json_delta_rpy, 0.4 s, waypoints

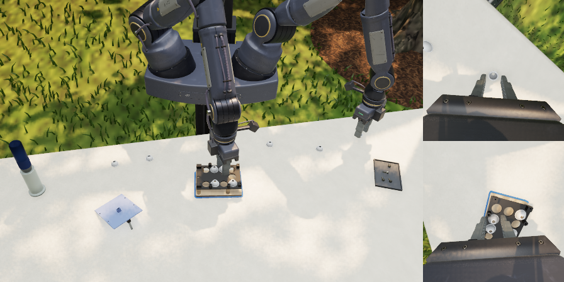R 439 55 47, 0 0 -100, 91 41 0, 32. L 234 520 30, 0 0 -100, -70 71 0, 33. Base. Camera 1233 56 920, -72 -3 -69, -5 100 0

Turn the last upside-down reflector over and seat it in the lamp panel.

{"right": {"position": {"x": 0.5, "y": 0.3, "z": 0.5}, "rotation": {"roll": 0.0, "pitch": -0.2, "yaw": 0.0}, "grip": 0.25}, "left": {"position": {"x": -1.7, "y": -4.0, "z": -18.0}}, "base": {"forward": 0.0, "left": -0.1, "turn_left": 0.0}}
